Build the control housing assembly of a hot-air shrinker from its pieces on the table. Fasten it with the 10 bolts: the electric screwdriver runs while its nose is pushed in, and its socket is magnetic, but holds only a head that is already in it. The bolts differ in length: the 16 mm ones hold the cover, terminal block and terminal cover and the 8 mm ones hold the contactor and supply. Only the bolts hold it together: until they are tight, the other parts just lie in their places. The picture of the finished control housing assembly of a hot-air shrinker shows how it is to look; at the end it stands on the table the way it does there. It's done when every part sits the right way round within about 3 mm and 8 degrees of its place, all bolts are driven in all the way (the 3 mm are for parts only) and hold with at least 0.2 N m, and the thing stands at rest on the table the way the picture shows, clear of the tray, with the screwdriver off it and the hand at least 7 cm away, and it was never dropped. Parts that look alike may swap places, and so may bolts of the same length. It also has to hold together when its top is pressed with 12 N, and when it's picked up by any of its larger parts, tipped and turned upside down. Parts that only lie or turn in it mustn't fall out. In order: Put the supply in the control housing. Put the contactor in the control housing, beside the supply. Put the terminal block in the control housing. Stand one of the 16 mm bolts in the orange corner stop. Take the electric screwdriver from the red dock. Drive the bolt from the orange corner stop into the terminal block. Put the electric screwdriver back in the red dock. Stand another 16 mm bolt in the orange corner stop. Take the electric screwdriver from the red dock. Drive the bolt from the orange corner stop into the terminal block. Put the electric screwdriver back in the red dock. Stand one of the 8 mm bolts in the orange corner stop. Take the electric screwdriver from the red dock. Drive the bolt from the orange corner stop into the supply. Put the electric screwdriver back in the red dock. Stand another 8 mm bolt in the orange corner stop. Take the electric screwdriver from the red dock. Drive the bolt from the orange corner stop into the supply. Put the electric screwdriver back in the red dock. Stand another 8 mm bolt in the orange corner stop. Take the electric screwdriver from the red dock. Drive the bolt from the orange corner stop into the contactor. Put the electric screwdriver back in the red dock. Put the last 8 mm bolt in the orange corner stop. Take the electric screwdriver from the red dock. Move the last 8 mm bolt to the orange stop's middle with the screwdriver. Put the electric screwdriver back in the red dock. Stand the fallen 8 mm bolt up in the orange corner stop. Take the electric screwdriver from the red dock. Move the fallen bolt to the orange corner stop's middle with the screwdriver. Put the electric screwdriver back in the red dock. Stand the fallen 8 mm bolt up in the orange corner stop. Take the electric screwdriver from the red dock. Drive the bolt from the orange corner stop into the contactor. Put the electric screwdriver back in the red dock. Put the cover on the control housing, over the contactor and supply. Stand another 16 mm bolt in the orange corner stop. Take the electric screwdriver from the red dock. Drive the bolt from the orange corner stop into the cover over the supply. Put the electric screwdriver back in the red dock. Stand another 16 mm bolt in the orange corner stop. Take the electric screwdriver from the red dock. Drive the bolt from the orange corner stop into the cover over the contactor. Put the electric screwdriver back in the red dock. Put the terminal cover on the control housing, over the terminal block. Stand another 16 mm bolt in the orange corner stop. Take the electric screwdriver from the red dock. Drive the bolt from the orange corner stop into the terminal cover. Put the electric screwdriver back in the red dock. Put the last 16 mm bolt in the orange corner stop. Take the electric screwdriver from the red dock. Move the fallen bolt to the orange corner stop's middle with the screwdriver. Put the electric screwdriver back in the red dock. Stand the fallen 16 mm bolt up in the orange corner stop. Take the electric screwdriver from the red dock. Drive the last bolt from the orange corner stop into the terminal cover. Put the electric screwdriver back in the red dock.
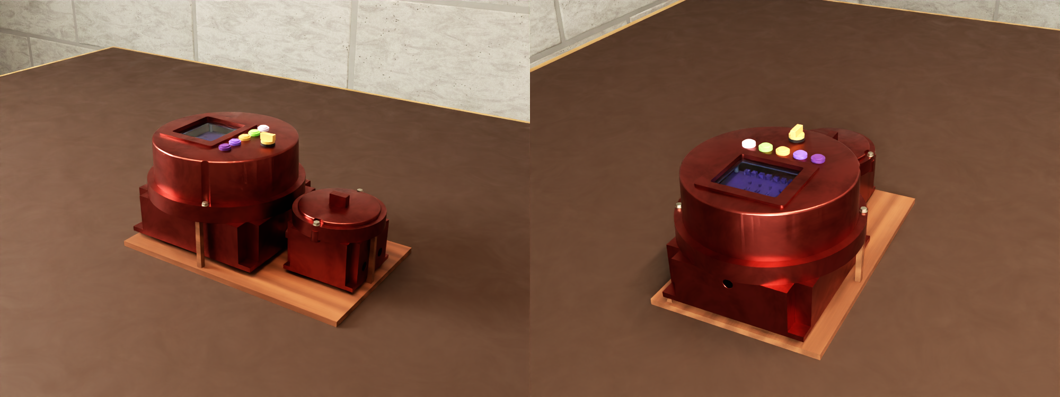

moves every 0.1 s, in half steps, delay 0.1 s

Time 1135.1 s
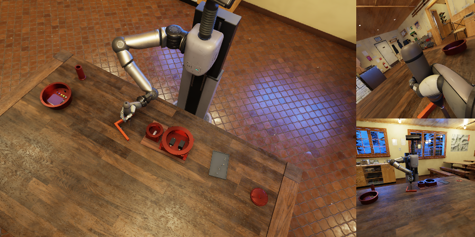C558 R458754399482520404402501519000t514541600i518547605m504546604r489546604e448706480

R497470499
R497462499
R497460499
R499460498
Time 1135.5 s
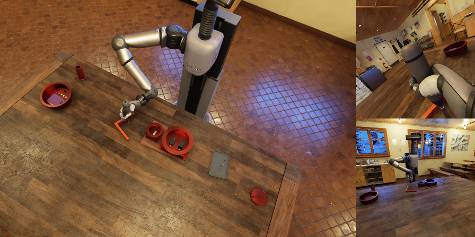C558 R457751399482520404402501519000t514541600i518547605m504546604r489546604e447704482

R499466498
hold
hold
hold
